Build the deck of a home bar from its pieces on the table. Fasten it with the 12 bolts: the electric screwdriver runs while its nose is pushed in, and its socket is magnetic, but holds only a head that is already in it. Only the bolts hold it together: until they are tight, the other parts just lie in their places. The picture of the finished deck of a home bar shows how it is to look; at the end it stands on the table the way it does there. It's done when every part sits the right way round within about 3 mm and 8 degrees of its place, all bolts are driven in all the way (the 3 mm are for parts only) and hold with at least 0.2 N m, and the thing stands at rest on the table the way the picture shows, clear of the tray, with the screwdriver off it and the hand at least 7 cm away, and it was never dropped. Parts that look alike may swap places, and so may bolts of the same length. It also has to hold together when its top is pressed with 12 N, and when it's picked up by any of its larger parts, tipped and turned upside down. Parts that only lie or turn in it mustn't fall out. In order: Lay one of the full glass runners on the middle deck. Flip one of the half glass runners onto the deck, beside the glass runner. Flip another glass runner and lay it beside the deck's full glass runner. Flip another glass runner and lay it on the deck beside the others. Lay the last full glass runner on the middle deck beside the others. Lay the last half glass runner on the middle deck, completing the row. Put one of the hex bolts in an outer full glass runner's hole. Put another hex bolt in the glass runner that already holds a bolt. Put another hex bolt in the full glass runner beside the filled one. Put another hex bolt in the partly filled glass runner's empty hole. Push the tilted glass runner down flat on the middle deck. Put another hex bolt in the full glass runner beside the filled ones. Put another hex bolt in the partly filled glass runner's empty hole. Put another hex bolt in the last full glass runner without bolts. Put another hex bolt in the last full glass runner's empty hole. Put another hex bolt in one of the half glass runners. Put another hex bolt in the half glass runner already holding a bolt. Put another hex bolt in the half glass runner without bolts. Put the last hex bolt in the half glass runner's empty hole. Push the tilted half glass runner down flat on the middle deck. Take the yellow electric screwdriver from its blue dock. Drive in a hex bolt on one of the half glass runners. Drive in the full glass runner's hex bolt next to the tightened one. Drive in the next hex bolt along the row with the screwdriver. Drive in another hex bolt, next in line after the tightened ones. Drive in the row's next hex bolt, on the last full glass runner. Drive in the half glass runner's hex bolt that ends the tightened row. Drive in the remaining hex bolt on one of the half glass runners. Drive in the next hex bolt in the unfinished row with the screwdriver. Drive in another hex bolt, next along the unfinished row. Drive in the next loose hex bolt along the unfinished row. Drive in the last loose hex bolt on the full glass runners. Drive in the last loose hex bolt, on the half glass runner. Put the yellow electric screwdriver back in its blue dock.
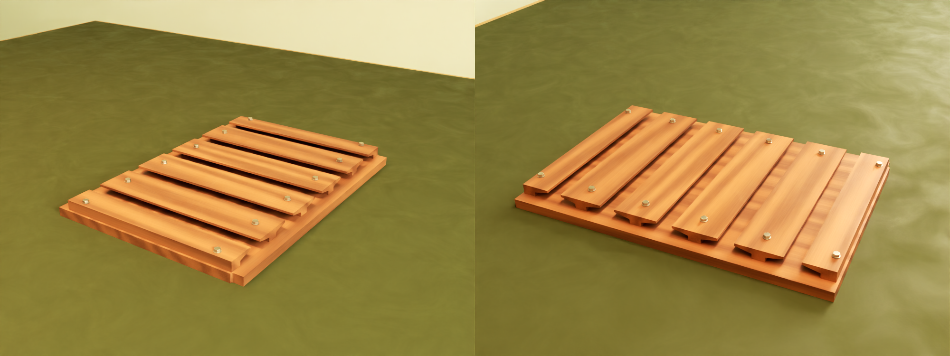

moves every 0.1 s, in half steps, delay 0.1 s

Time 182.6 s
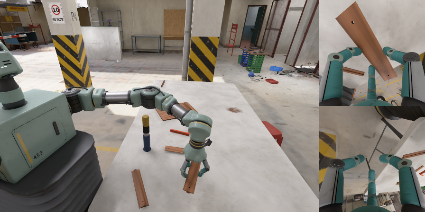C527 R458632278514596524530473591040t500472646i524514646m475514646e389545244 L536644378495600501593505462054t500537647i529482647m471483647e490578428

R434488439467530523500
R452492456475522517500
R471494473484514511500
hold
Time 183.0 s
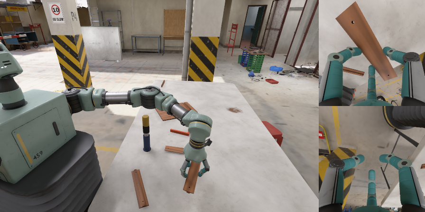C527 R447630267503600504547495588040t500472646i524514646m475514646e384544243 L536644378495600501593505462054t500537647i529482647m471483647e490578428

hold
hold
hold
hold
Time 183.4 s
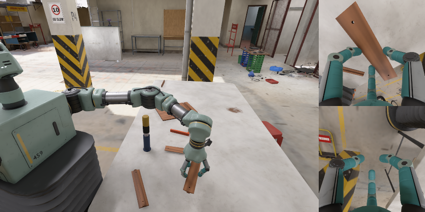C527 R445630265500600500550500587040t500472646i524514646m475514646e384544243 L536644378495600501593505462054t500537647i529482647m471483647e490578428

hold
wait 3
B499506500
B497517500
B494530500
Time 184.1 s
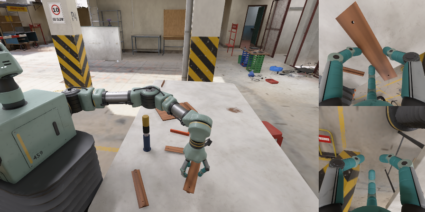C527 R445631266500600500550500587040t500472646i524514646m475514646e384544244 L536644378495600501593505462054t500537647i529482647m471483647e490578429

B492541499
B490552499
B489560499
B488565500
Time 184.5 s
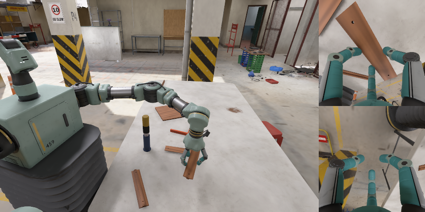C527 R447630285500600500550500587040t500472646i524514646m475514646e386543260 L539644397495600501592505462054t500537647i529482647m471483647e492578445

B488568500
B487569500
B487567499
B488562499
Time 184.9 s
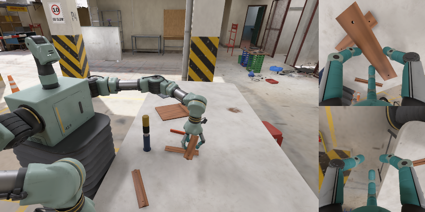C527 R451630312500600500550500587040t500472646i524514646m475514646e389544287 L543644424495600501592505462054t500537647i529482647m471483647e496578472

B490555499
B491546500
B493536500
B496524500
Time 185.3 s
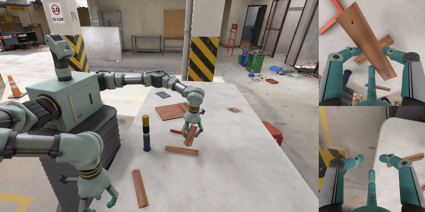C527 R454630334500600500550501587040t500472646i524514646m475514646e392544310 L546644446495600500592505462054t500537647i529482647m471483647e499578494

hold
hold
hold
hold
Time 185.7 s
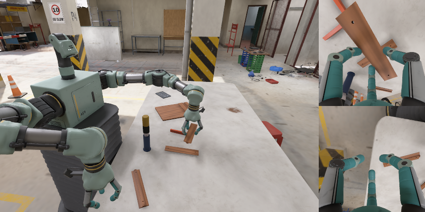C527 R454631337500600500550500586040t500472646i524514646m475514646e393544316 L546644449495600501592505462054t500537647i529482647m471483647e500578500

hold
hold
hold
L498498502
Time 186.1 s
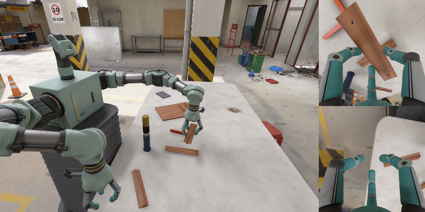C527 R454630338500600500550500587040t500472646i524514646m475514646e393544316 L546644450495600501592505462054t500537647i529482647m471483647e500578500

hold
hold
hold
hold
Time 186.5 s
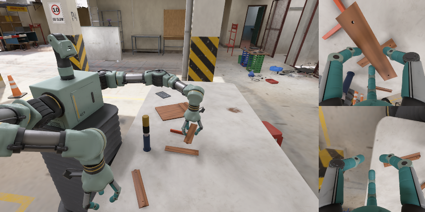C527 R454630337500600500550500586040t500472646i524514646m475514646e393544316 L546644449495600501592505462054t500537647i529482647m471483647e500578500

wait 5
L498498506
L498498510
L497498516500498500500
L497500522500496500500
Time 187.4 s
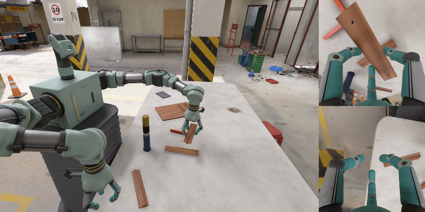C527 R454630337500600500550500586040t500472646i524514646m475514646e393544316 L546644450495600501592505462054t500537647i529482647m471483647e500578501

L495500530500494500500
L494500540500494500500
L494502548500492498500
L496502556500490498500
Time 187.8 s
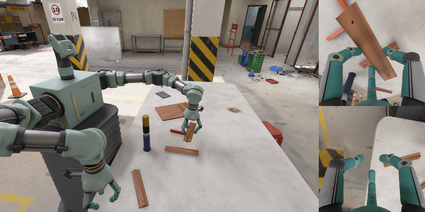C527 R454630337500600500550500586040t500472646i524514646m475514646e393544316 L546644454495600501593505464054t500537647i529482647m471483647e500578504

L496502564500488498500
L495502572500488500500
L493502578500488500500
L495504586500486500500
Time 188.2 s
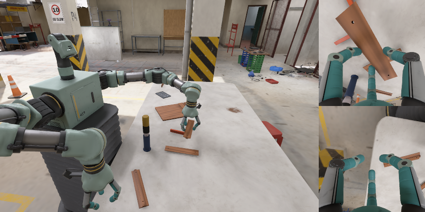C527 R454630337500600500550500586040t500472646i524514646m475514646e393544316 L545645463495600501595504470054t500537647i529482647m471483647e499578513

L495504590500484498500
L492504596500484498500
L490502596502482498500
L492502596502482500500
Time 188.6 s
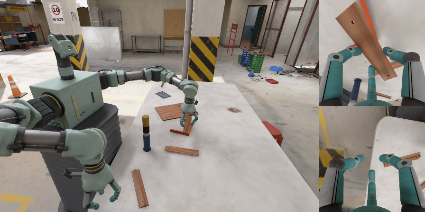C527 R454630338500600500550500586040t500472646i524514646m475514646e393544316 L545646477496600500597504478054t500537647i529482647m471483647e497579524

L492502596502482500500
L494504596500484500500
L492506598500484498500
L492508598500484498500
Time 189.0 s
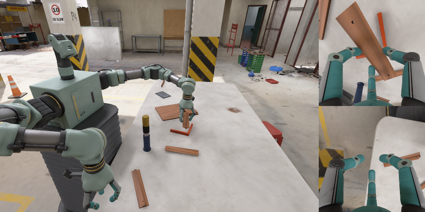C527 R454630338500600500550500586040t500472646i524514646m475514646e393544316 L544647491496600500599504487054t500537647i529482647m471483647e493579535

L492508598500484498500
L494506598502482498500
L494504596502482498500
L494502594502482500500
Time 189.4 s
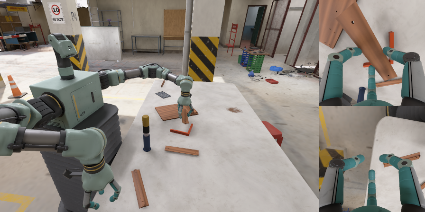C527 R454630338500600500550500586040t500472646i524514646m475514646e393544316 L543648506497600500600503496054t500537647i529482647m471483647e488580545

L494502594500484500500
L494502596500484500500
L494502598500484498500
L492504596502482498500
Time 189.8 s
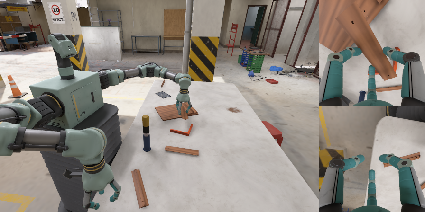C527 R454630338500600500550500586040t500472646i524514646m475514646e393544316 L543649522498600500600502506054t500537647i529482647m471483647e482581555

L492504596502482498500m501505499
L492504596502482498500
L494506596500484498500
L495506592500484498500
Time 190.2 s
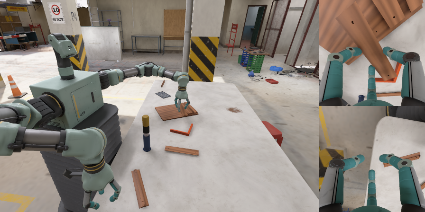C527 R454630338500600500550500586040t500472646i524514646m475514646e393544316 L542650535498600501599502514054t500537647i529482647m471483647e478581559

L495508588500484498500
L495512580502486498500
L495514574502486498500
L494516564502488498500
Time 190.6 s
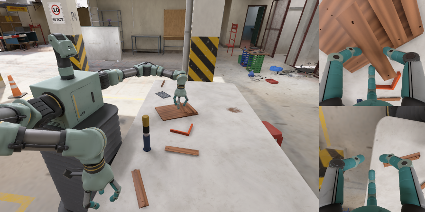C527 R454630338500600500550500586040t500472646i524514646m475514646e393544316 L542652548499600501598501522054t500537647i529482647m471483646e474582563

L492516556500490498500
L492516548500492500500
L492518540500492500500
L495518532
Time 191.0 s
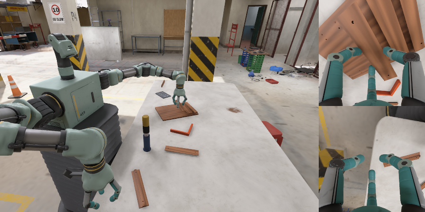C527 R454630338500600500550500586040t500472646i524514646m475514646e393544316 L541655557499600501596500527054t500537647i529482647m471483646e472584565

L497516524
L497514516502496500500
L498512510
L498510504
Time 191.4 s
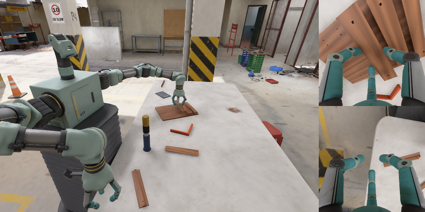C527 R454630338500600500550500586040t500472646i524514646m475514646e393544316 L541658561499600501596501529054t500537647i529482647m471483646e472585566

L498506500500500498500
hold
hold
hold
